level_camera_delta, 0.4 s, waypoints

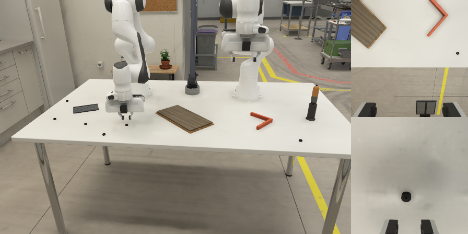R -274 625 1358, 0 100 0, 100 0 -2, 27. L 292 302 1235, 0 100 -1, 99 0 -14, 80. Camera 1439, -1 42 91, 100 3 0

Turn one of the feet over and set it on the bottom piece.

R495537511500500500500 L500500500
